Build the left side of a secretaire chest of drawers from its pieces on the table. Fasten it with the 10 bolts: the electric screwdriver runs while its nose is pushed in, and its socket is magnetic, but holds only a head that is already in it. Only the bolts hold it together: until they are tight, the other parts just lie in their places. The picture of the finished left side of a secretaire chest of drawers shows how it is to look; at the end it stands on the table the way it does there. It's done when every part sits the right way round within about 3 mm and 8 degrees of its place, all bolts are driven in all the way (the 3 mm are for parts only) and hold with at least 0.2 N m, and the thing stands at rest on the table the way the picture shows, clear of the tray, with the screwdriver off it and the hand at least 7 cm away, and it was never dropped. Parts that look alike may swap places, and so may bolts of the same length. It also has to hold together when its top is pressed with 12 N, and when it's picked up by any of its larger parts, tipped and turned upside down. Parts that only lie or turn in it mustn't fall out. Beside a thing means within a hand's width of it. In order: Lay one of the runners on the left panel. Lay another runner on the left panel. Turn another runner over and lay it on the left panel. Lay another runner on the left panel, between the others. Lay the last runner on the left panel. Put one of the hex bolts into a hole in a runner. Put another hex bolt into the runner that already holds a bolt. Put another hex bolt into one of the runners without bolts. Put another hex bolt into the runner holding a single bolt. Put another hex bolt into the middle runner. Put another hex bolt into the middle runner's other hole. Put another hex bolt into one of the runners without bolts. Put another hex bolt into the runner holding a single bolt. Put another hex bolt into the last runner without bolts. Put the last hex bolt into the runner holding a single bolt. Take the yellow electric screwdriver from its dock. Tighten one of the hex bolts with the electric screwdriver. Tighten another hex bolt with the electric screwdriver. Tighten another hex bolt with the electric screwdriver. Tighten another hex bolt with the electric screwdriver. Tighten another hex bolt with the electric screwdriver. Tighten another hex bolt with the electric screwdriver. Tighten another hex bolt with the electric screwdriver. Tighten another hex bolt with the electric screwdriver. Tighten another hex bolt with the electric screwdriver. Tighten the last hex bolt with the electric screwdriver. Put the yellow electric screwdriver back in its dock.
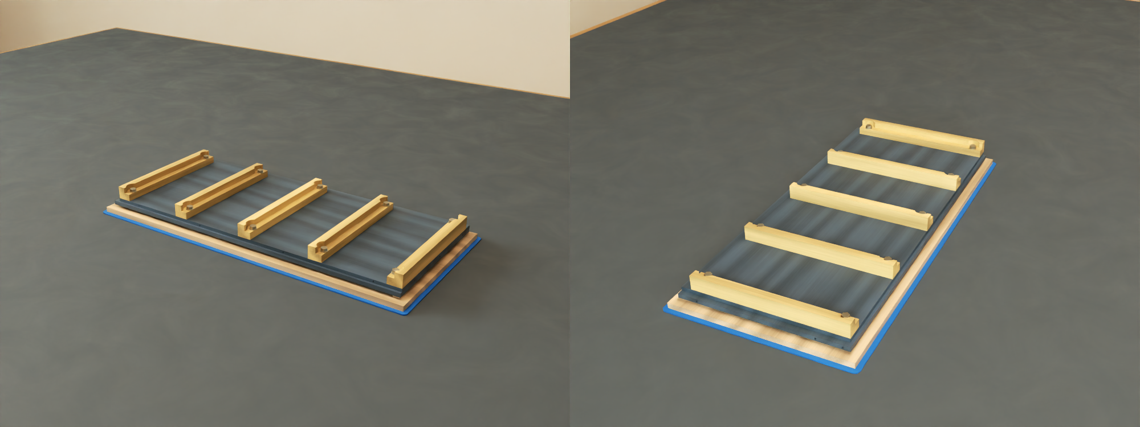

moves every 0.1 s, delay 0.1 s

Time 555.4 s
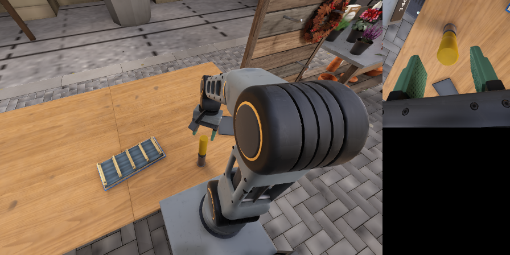C553 R512628337491597476407500536057e527536277

R500525500
R500527500
R500526500
R500524500
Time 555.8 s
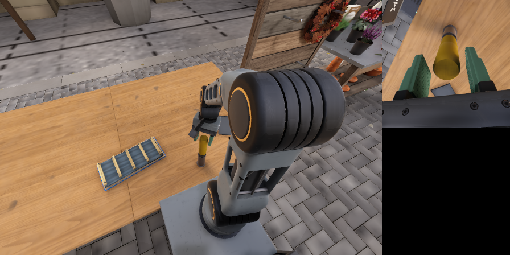C553 R512639337491597476407500536050e526536283

R500519500
R500512500
R500507500
R500503500
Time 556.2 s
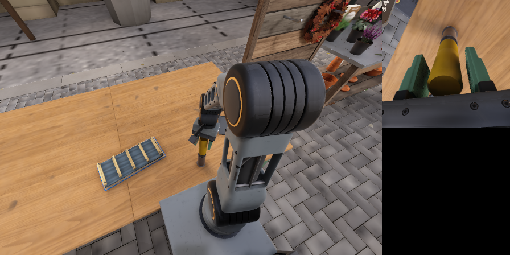C553 R512646337491597476407500536050e525537290

R500501500499500501460
R500500500500500501460
R500500500500500500460
hold
